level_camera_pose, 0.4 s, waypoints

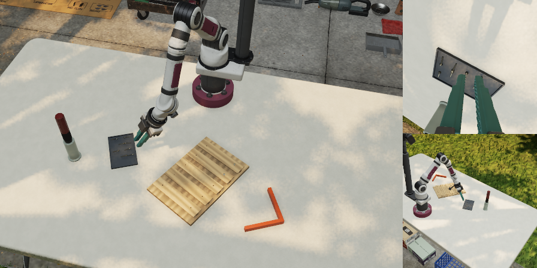R -218 1186 936, -48 88 5, 45 30 -84, 14. Camera 1241, 1 77 63, 100 -1 0
R445797484452588505545530416014

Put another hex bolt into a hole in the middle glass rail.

R431801490451587493518502402014
